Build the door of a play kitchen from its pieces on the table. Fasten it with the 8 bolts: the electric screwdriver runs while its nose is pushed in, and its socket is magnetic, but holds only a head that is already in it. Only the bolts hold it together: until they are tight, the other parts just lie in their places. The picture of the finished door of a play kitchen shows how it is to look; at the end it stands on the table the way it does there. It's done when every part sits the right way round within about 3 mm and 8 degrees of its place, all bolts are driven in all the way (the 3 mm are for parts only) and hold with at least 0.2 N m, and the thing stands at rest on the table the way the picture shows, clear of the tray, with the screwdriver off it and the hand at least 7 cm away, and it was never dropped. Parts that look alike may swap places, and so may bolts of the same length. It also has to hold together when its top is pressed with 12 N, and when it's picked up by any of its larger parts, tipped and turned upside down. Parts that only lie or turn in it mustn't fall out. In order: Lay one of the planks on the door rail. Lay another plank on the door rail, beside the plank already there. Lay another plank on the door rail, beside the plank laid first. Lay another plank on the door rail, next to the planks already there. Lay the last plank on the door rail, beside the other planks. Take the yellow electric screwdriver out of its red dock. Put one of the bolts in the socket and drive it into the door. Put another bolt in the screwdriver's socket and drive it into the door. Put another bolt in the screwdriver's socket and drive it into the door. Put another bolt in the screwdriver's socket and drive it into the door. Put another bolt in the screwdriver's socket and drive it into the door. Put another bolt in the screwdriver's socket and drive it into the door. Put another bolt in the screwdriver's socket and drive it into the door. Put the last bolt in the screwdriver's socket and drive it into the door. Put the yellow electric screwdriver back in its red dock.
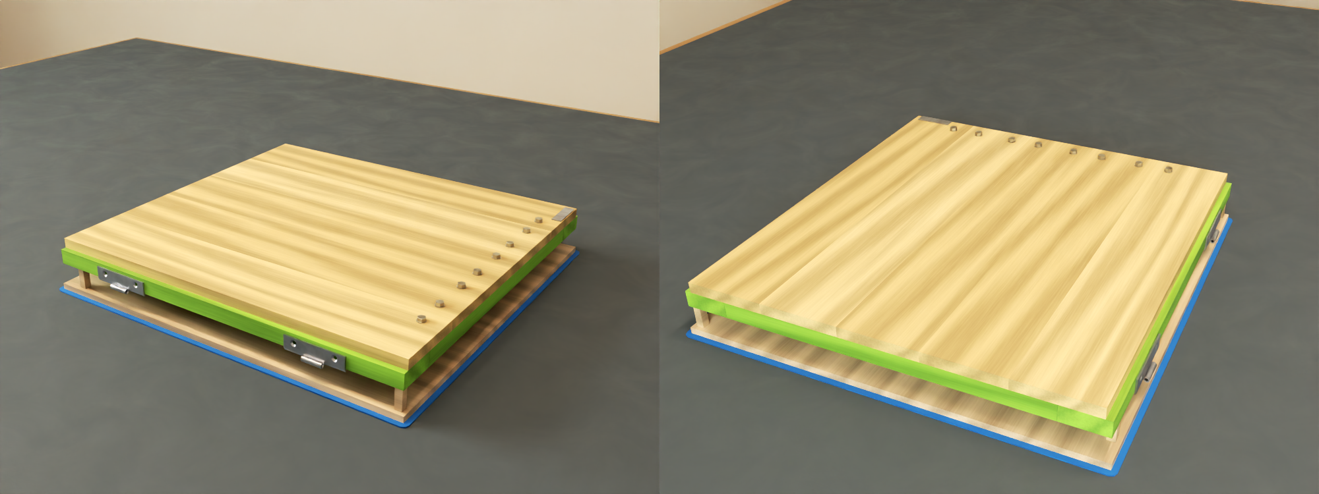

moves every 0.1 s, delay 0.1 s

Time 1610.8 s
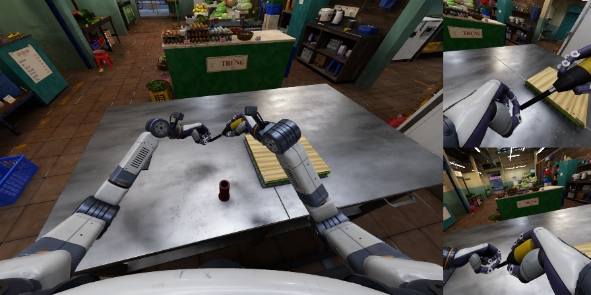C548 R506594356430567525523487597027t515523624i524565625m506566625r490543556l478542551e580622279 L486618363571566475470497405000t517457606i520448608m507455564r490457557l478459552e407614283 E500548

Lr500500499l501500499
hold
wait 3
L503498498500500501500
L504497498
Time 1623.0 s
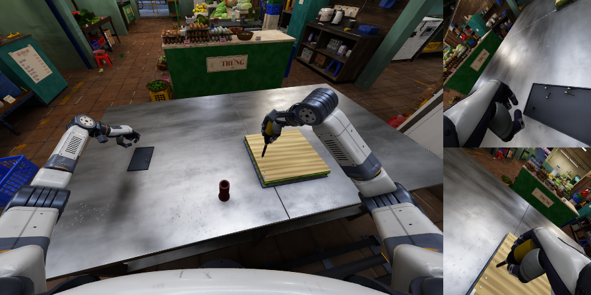C548 R544602354495600500475499597027t516524624i525565625m506566625r490543556l478542551e607597286 L385642380504600505437506422003t517466606i518440608m506457574r490459566l478461559e385594283 E500548

R499503499 L501506500
L500501500
hold
hold
hold
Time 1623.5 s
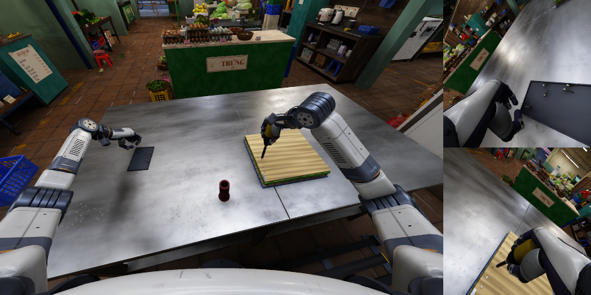C548 R544604354495600500474499597027t516524624i525565625m506566625r490543556l478542551e607598285 L385645380504600505437506422003t517466606i518440608m506457574r490459566l478461559e386595283 E500548

hold
hold
hold
hold
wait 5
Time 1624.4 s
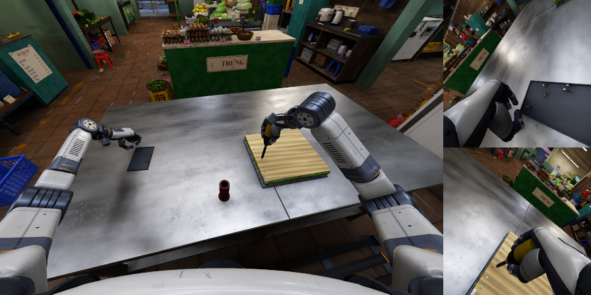C548 R544604354495600500474499597027t516524624i525565625m506566625r490543556l478542551e607598285 L385645380504600505437506422003t517466606i518440608m506457574r490459566l478461559e386595283 E500548

hold
hold
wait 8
Rt501529490
hold
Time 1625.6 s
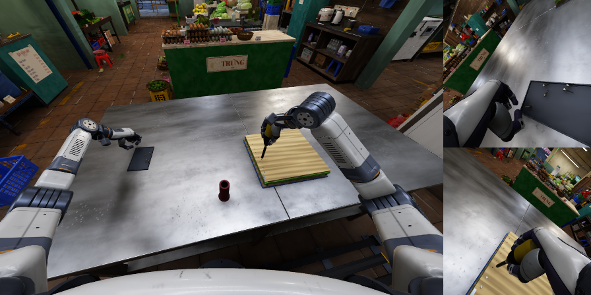C548 R544604354495600500474499597027t516524624i525565625m506566625r490543556l478542551e607598285 L385645380504600505437506422003t517466606i518440608m506457574r490459566l478461559e386595283 E500548

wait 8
Rt502529490
hold
hold
hold
hold
hold
